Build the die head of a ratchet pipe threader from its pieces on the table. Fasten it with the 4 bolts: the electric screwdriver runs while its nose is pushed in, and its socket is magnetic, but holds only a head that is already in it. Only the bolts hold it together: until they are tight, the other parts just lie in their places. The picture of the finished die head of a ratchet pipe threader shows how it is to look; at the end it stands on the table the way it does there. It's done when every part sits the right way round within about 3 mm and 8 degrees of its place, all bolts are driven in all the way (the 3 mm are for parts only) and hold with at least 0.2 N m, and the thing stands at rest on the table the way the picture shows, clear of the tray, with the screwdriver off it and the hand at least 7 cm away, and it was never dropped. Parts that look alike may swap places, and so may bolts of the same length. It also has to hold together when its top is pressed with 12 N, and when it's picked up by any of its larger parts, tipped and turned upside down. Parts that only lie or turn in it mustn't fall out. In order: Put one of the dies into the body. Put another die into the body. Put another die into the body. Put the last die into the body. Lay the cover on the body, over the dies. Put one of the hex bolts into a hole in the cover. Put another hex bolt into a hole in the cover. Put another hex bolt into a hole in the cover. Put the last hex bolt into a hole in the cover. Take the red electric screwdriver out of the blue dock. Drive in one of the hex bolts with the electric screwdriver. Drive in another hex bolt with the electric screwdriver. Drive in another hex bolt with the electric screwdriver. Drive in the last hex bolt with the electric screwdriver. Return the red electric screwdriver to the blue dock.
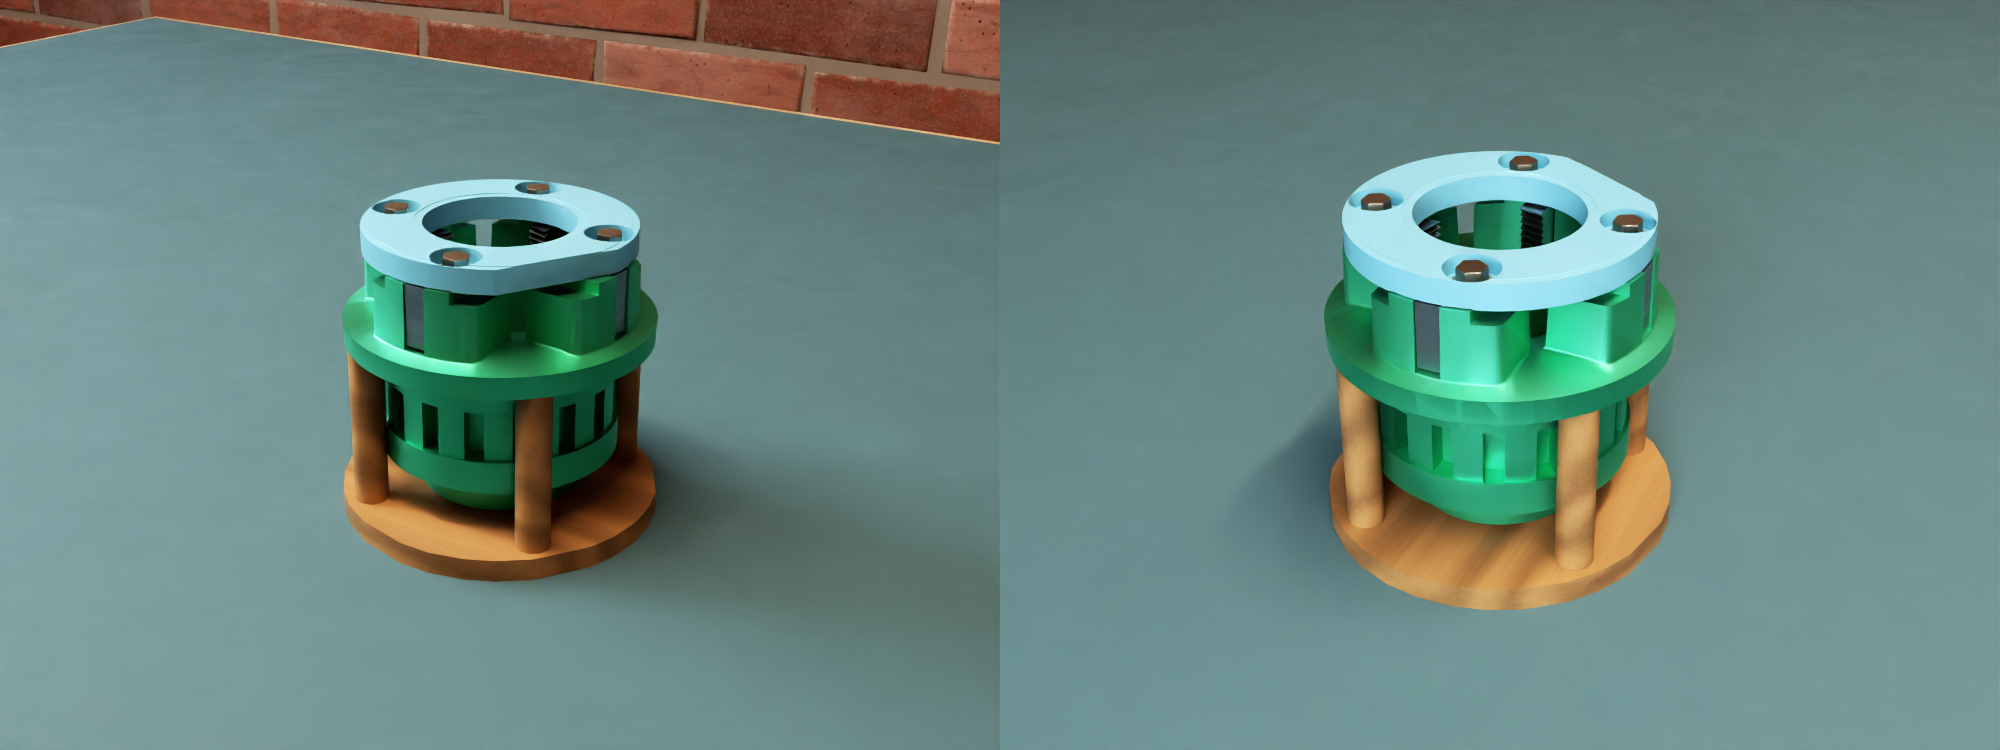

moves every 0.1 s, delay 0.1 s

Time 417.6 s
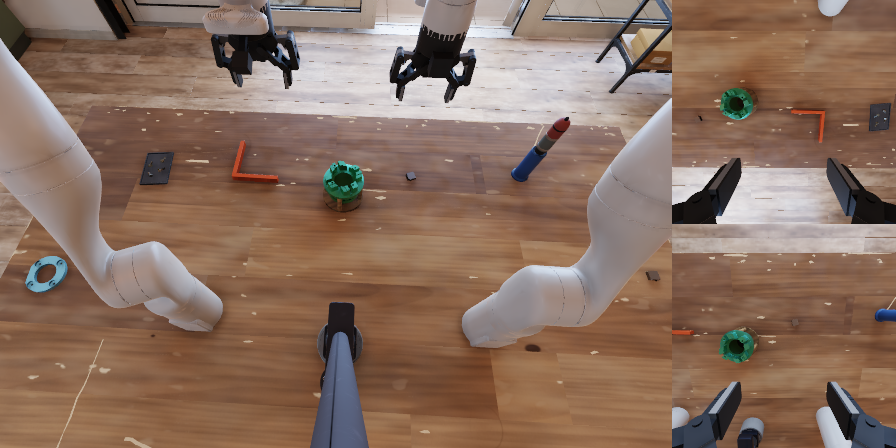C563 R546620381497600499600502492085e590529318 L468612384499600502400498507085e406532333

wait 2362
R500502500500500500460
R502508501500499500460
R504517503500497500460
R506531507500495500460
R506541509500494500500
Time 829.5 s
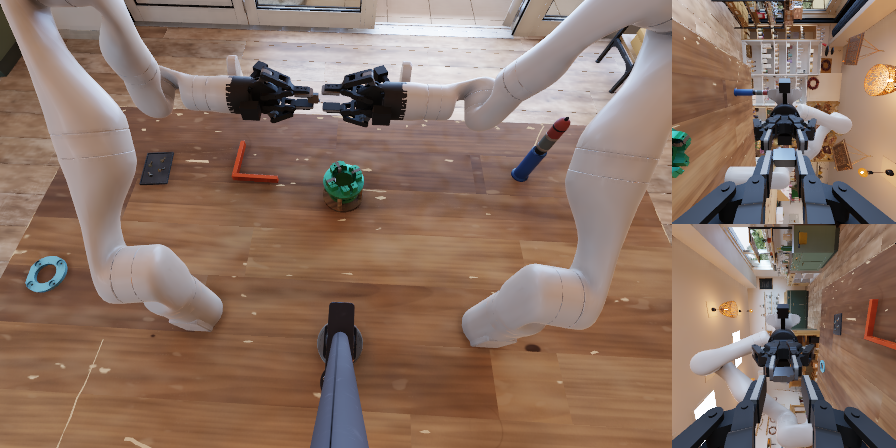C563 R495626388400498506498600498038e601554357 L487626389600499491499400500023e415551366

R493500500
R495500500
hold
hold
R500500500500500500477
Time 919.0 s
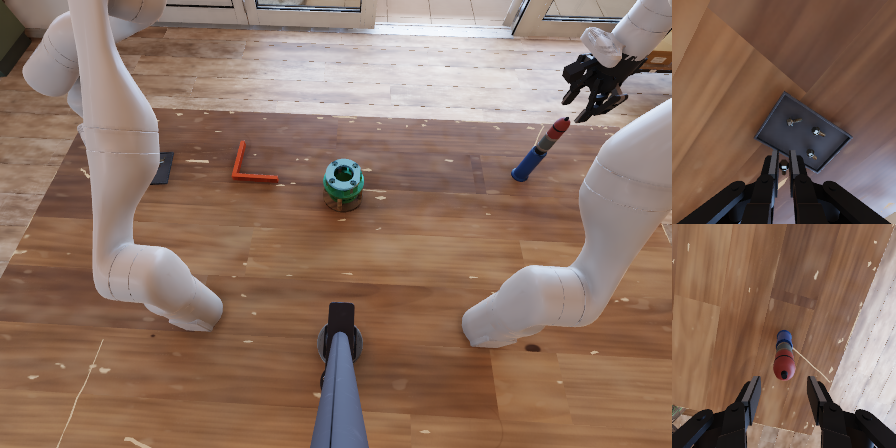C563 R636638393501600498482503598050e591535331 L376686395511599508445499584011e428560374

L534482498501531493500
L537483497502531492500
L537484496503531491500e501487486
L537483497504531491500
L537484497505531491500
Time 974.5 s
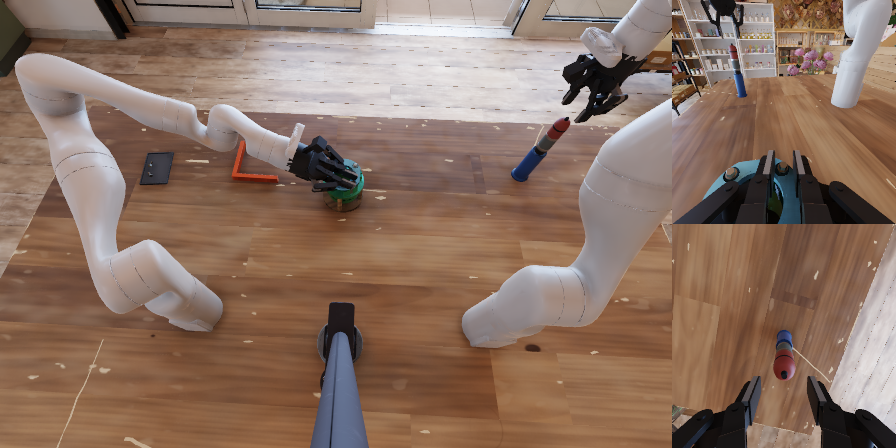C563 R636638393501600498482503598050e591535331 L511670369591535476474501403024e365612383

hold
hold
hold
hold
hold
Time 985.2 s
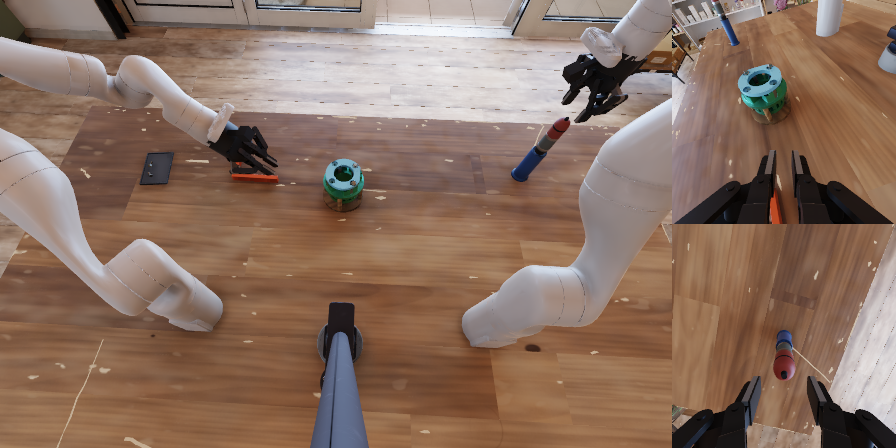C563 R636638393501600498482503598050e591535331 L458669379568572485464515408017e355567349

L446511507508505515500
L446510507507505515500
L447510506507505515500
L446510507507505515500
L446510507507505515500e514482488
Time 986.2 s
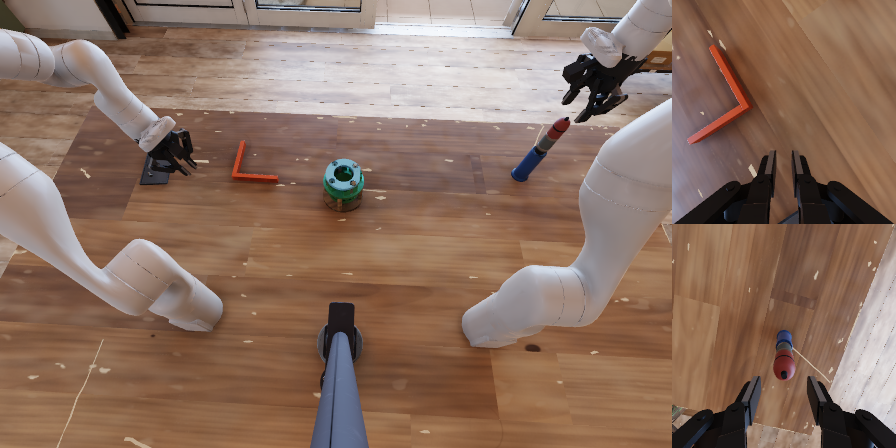C563 R636638393501600498482503598050e591535331 L401679386521598499440512421017e364548331

L448507509505506516500
L450508509505505515500
L454511508504505514500
L463515506503504512500
L475517505502503509500
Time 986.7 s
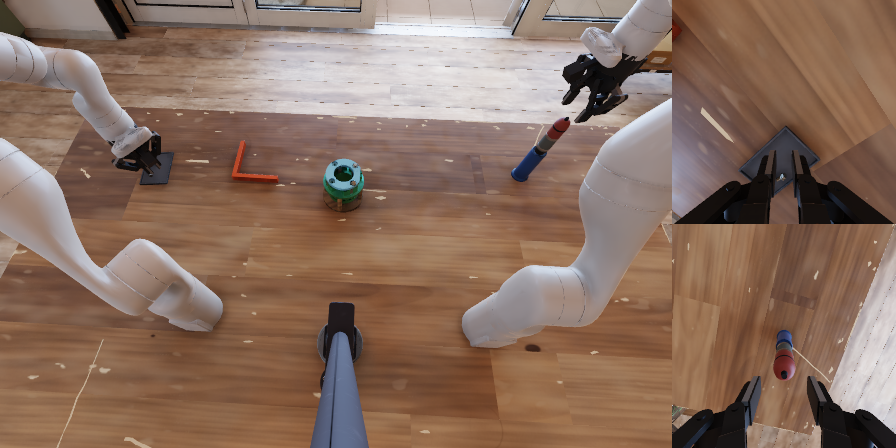C563 R636638393501600498482503598050e591535331 L375684391496600506431502428017e367546332

L487515503501502505500
L496511503
L499506501
hold
hold
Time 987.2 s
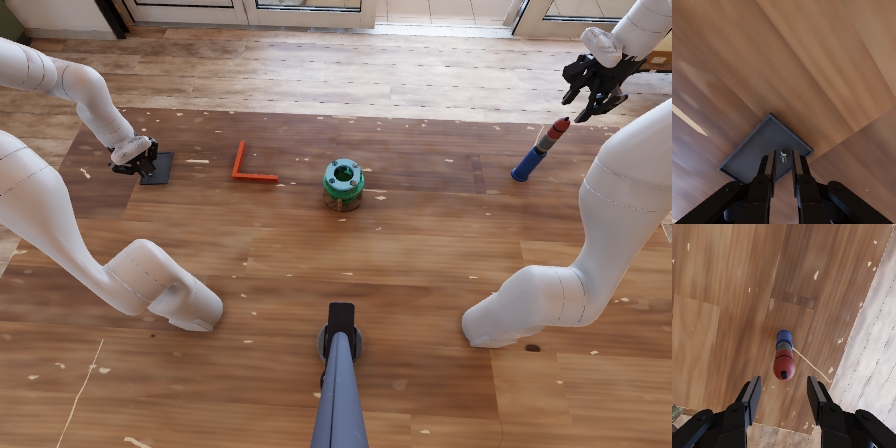C563 R636638393501600498482503598050e591535331 L370690392490599507429498429017e368548337

hold
hold
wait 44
L500503501
L500506501
L500509500
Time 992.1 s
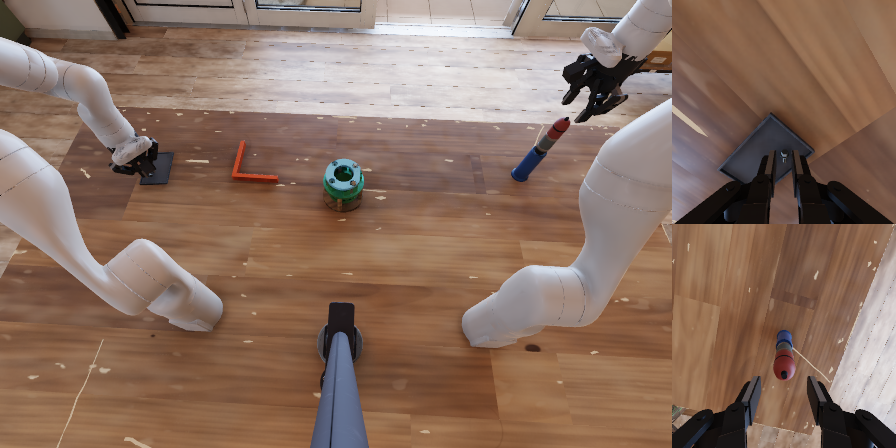C563 R636638393501600498482503598050e591535331 L370691392490599507429498429017e368548338

L499510500
L499509501
L499507501
L499505501
L500504500
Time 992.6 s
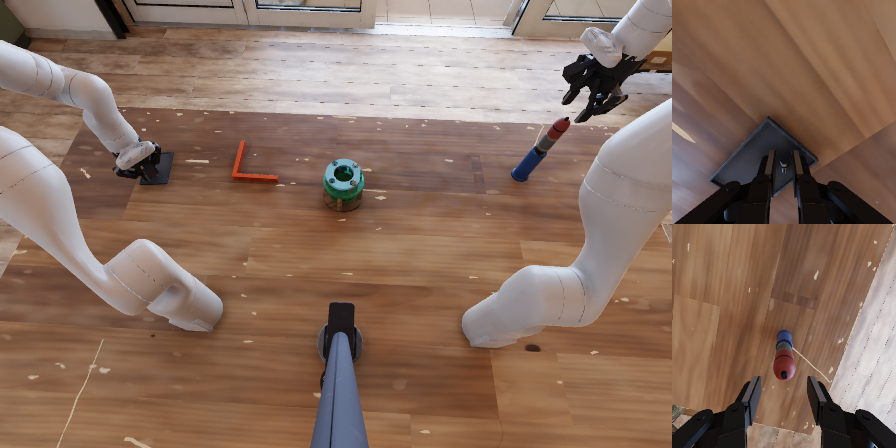C563 R636638393501600498482503598050e591535331 L369695392490599507429498429017e367551341

L500503500
hold
hold
L500501499500500500483
hold
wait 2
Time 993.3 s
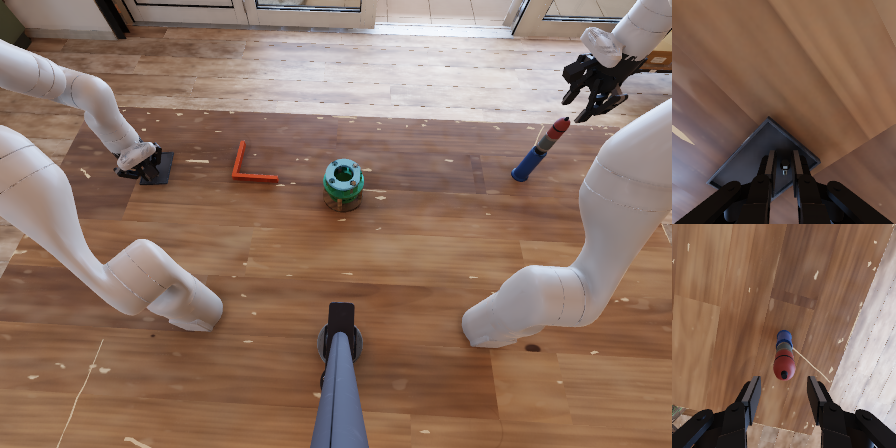C563 R636638393501600498482503598050e591535331 L369696393490599508429498429017e367551342

hold
hold
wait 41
L500500500
L500496500
L500490500
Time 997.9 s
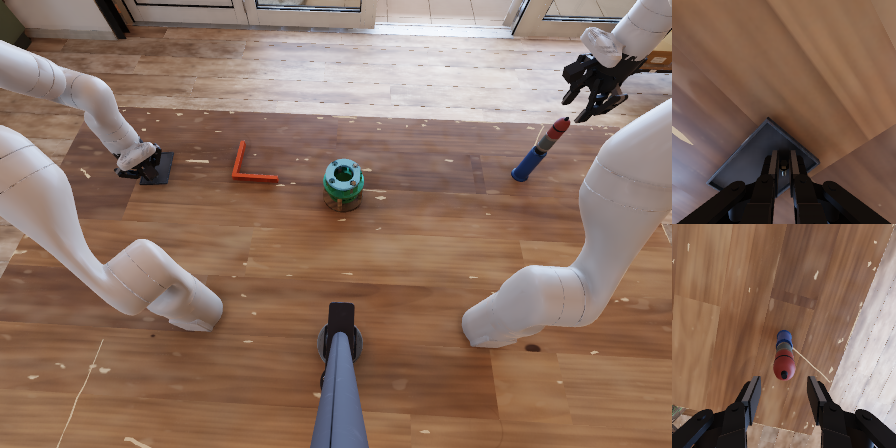C563 R636638393501600498482503598050e591535331 L369696392490599507429498429011e367551342

L504483500499500499500
L510480499498500497500
L522480496496499494500
L534484493494499491500
L545488493492499489500
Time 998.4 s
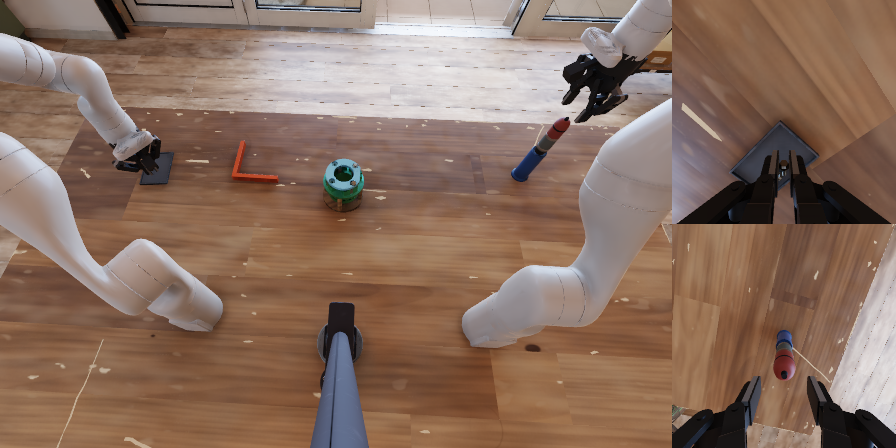C563 R636638393501600498482503598050e591535331 L376687391496600504430500429011e367548336

L549489494491498488500
L551490494491498487500
L551490494491498486500
L552490494490499486500
L553490493490499486500
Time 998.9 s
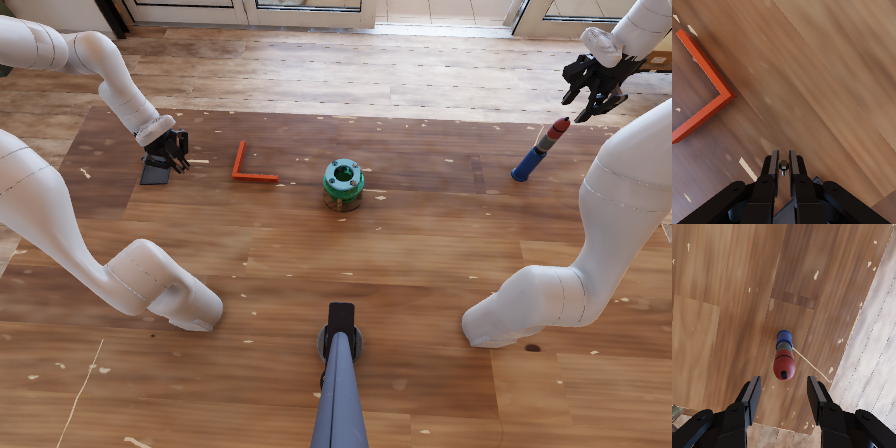C563 R636638393501600498482503598050e591535331 L401680388517598489433504426011e366550339

L553490492490498487500
L551490492491498487500
L551490492491499487500
L551489492490499486500
L552489492490499487500
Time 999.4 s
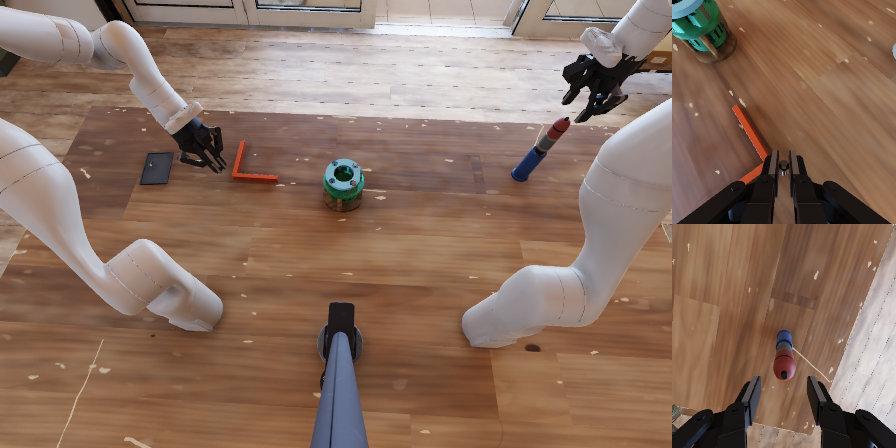C563 R636638393501600498482503598050e591535331 L429675383539588473435506424011e364557347

L551490493490498487500
L551490493490498487500
L551489494490498487500
L551489494491499488500
L550489494491499488500
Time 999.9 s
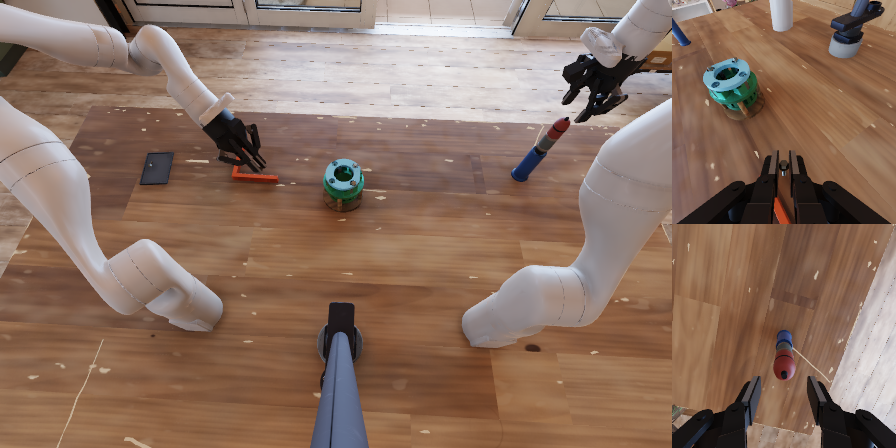C563 R636638393501600498482503598050e591535331 L456669379558571460439505421011e364568360

L551489495490499487500
L551489495490499487500
L550489494490499487500
L548489493491499488500
L543493493492499490500
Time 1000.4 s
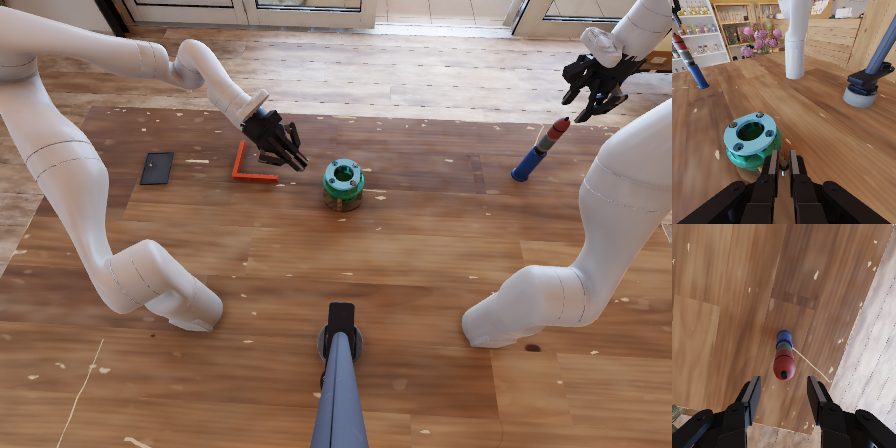C563 R636638393501600498482503598050e591535331 L483663376572548449441504420011e368584374

L536498494493499492500
L525506495495499494500
L515512496
L507513497500499499500
L503510497
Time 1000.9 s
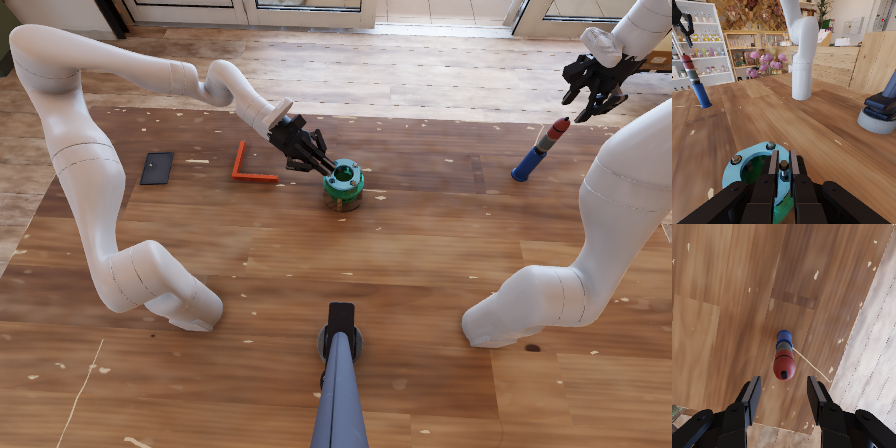C563 R636638393501600498482503598050e591535331 L498665373577535446442503419011e373599384

L501506499
L500503500500500500500
hold
hold
hold
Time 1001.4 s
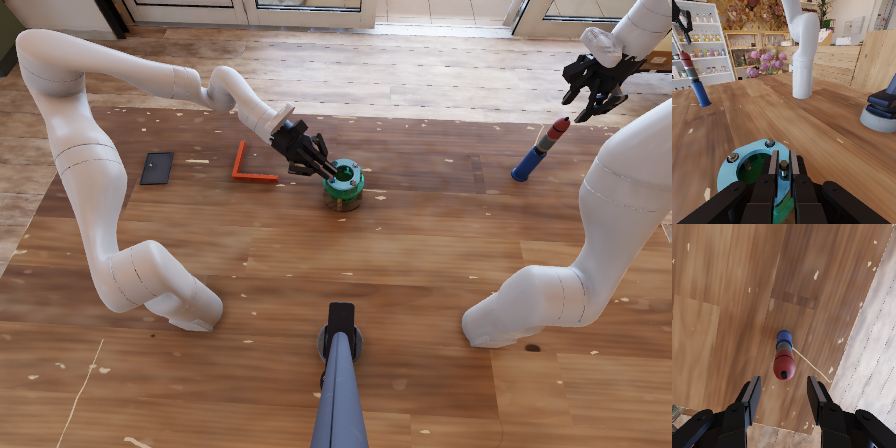C563 R636638393501600498482503598050e591535331 L498667372577535447442503419011e373601385

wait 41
L500501500
L500502499
L500503499
L500502499
L500502499
L500503499
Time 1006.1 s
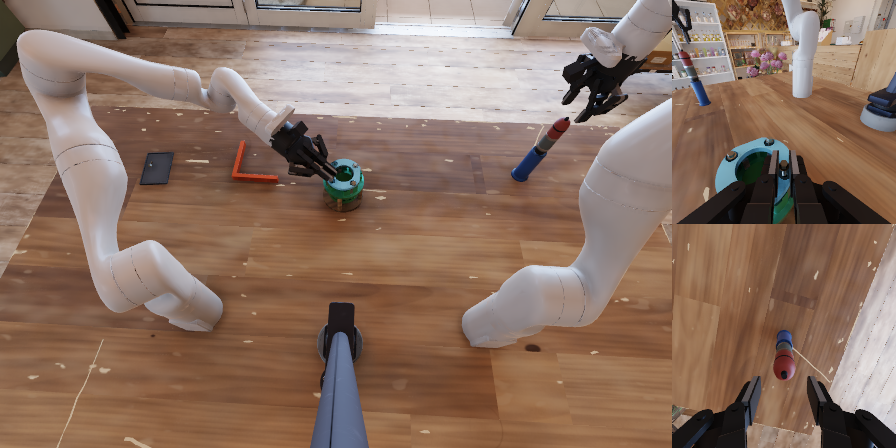C563 R636638393501600498482503598050e591535331 L498668372577535447442503419011e373602385

L500503500
L500503500
hold
hold
hold
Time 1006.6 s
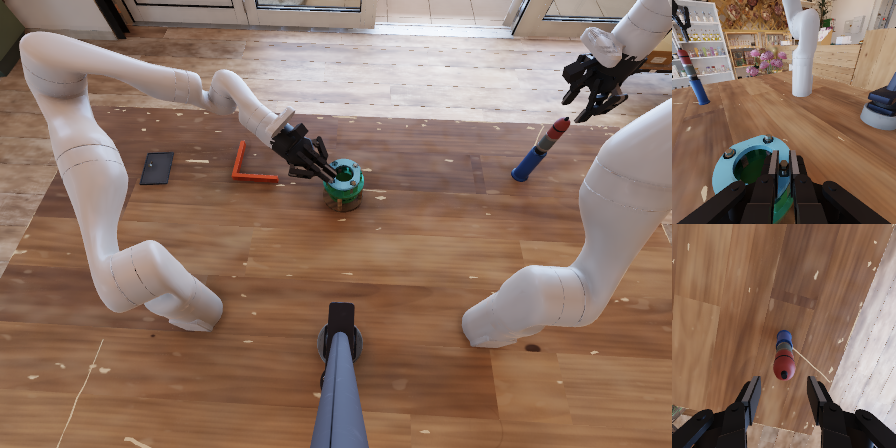C563 R636638393501600498482503598050e591535331 L498669372577535447442503419011e373603385

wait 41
L500502500
L500503500
L500503500
L500501500500500500514
L500501500500500500506
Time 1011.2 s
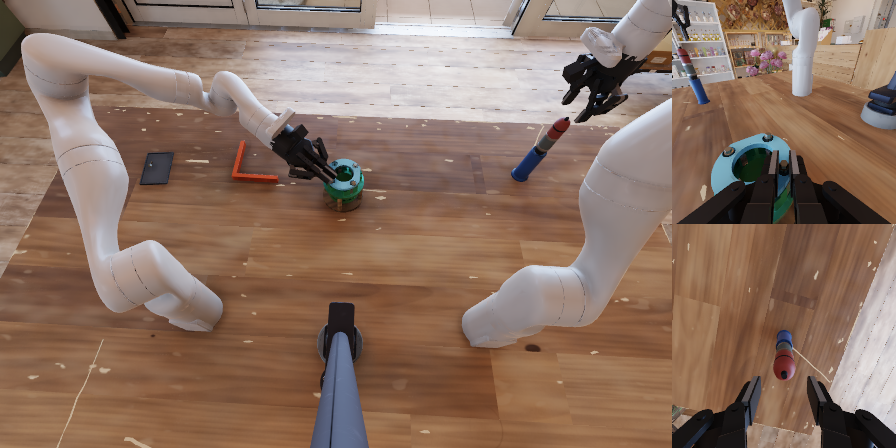C563 R636638393501600498482503598050e591535331 L498670372577535447442503419011e373604385

L500500500
hold
hold
hold
hold
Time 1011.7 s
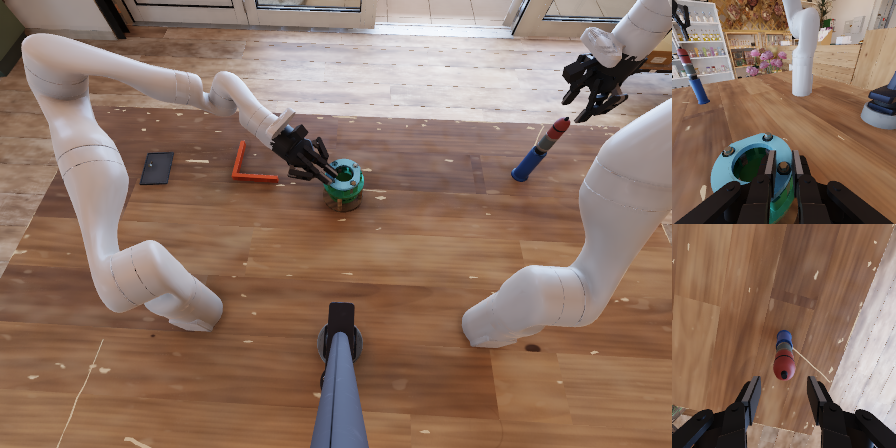C563 R636638393501600498482503598050e591535331 L498670372577535447442503419017e373604385

hold
hold
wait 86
L500499501
L499496501
L496491503
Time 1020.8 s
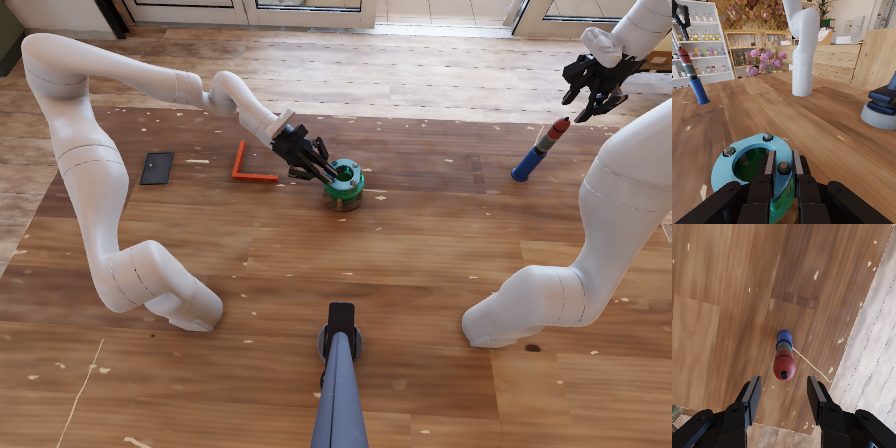C563 R636638393501600498482503598050e591535331 L498670372577535447442503419017e373604385

L491485506
L483481508501500500503
L473479506503500501503e486474482
L464479501506501502503
L460479492509502504495
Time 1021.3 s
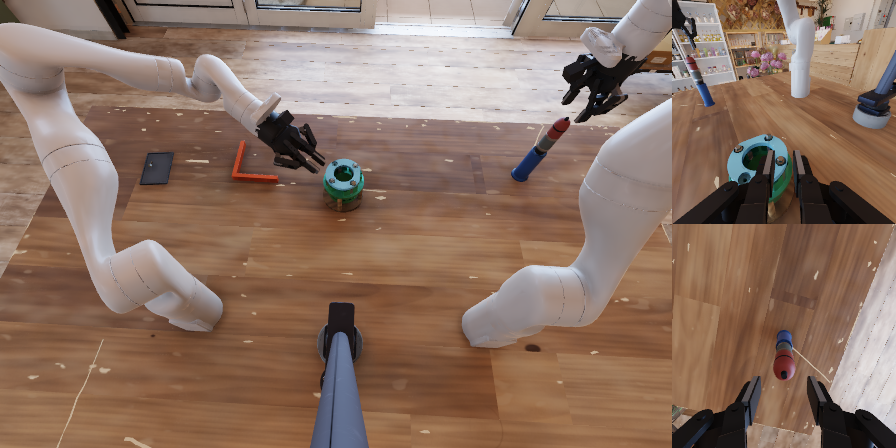C563 R636638393501600498482503598050e591535331 L489661375577538448442505419020e368596380

L458480485512503505500
L457480481513504505500
L455483482513504506500
L455487486514504506500
L453492492515506507500
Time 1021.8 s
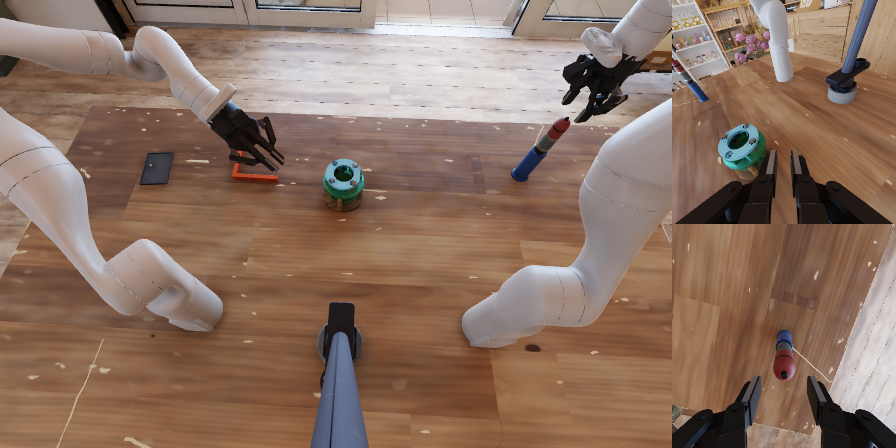C563 R636638393501600498482503598050e591535331 L466651367570556455437518425015e357573358

L450501501516507508500
L449508506516507508500
L448511509516508508500
L447511510516508509500
L446511510516509510500
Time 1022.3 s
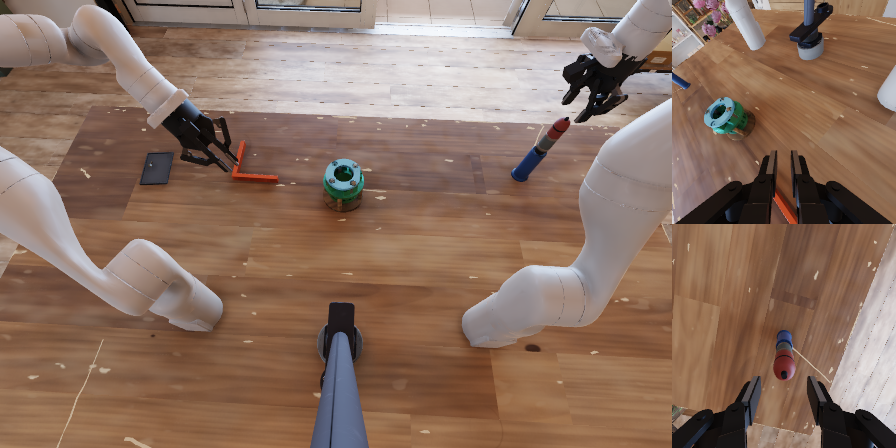C563 R636638393501600498482503598050e591535331 L439653369556576467425529440015e352561337

L445511509515509511500
L445510509514509511500e501488474
L446509509514509511500
L447510509514510511500
L447511510514511512500
